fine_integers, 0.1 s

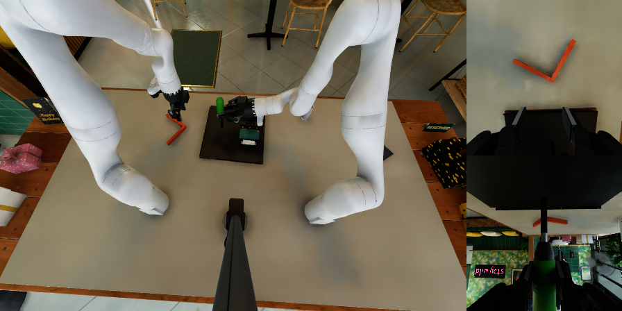R 431 75 163, 8 94 -34, -100 9 0, 31. L 423 260 158, 0 0 -100, 100 -9 0, 55. Camera -97 3 805, 45 2 -89, 5 -100 0
43144,7460,16263,-13875,15155,9729,3096,42251,25962,15769,23190,21171,59,5531

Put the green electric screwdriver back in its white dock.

43265,7059,16762,-13867,15154,9725,50,42016,28453,14269,23065,21233,-3,5530
